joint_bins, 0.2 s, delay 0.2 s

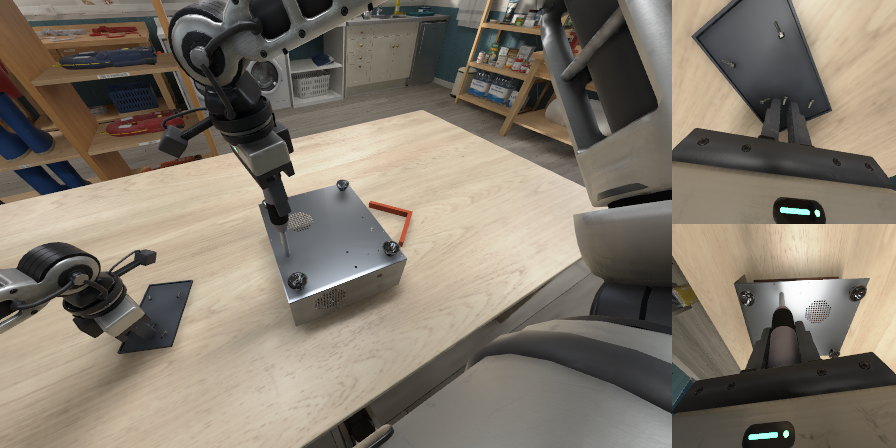R joints 130 18 -125 99 -58 74 -33, 422 -92 251, 2 -13 -99, 99 13 0, 31. L joints 67 44 -88 93 -108 78 -11, 453 211 15, 0 1 -100, -88 -48 0, 12. Torso joints 385. Base. Head -27 45. Camera 111 -38 500, 63 -33 -71, -46 -89 0

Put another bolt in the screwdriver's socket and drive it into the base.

128 128 128 128 128 128 128 2 128 128 128 128 128 128 128 0 128 128 128 128 128 128
